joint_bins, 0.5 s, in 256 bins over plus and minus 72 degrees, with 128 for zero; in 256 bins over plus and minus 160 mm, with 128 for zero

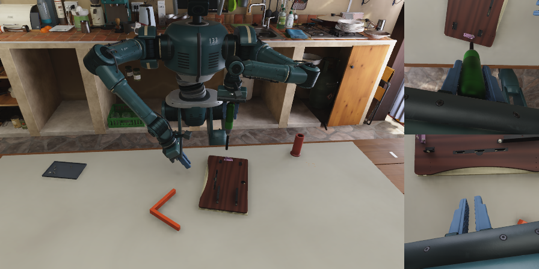R joints 101 27 -142 102 -50 17 -52, 421 -67 834, 0 51 -86, 100 -3 -2, 12. L joints 80 39 -77 129 -92 100 77, 324 113 996, 0 0 -100, -21 -98 0, 33. Torso joints 420. Base. Camera 1277 -111 1543, -83 10 -55, 10 99 2

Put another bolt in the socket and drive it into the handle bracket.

125 159 134 133 88 155 142 27 126 128 126 128 125 127 128 0 135 128 128 128
